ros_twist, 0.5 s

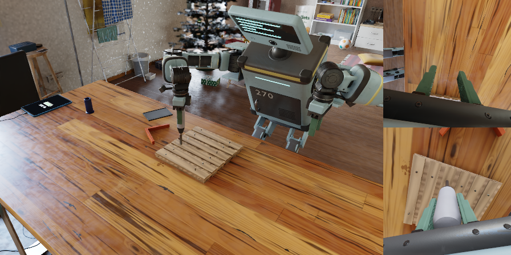R 530 -257 165, 0 0 -100, -88 -48 0, 37. L 431 279 267, -1 0 -100, 100 -4 -1, 41. Base. Camera 1400 457 818, -68 -51 -53, -60 80 1

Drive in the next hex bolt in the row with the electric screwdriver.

right_twist: {linear: {x: -0.004, y: -0.001, z: 0.027}, angular: {x: 0.00, y: 0.00, z: 0.00}}
right_gripper: {position: 0.027}
left_twist: {linear: {x: 0.000, y: 0.000, z: 0.000}, angular: {x: 0.00, y: 0.00, z: 0.00}}
left_gripper: {position: 0.041}
cmd_vel: {linear: {x: 0.000, y: 0.000}, angular: {z: 0.000}}
